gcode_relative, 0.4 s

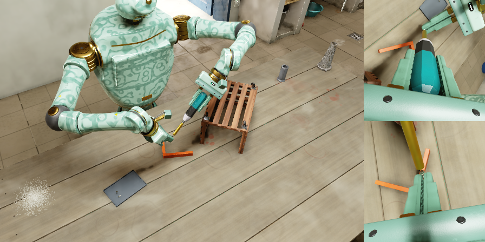R 540 -89 169, 0 59 -81, 100 0 0, 2. L 541 30 286, 0 -67 -75, -71 -52 47, 29. Base. Camera 1195 -448 1038, -59 37 -72, 53 85 1

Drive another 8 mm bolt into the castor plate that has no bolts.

T1 G91 G1 X0.0 Y0.0 Z0.0 A0.0 B0.0 C0.0 S0.0
T2 G91 G1 X0.6 Y4.5 Z-9.2 A-3.6 B-0.2 C0.5 S0.1
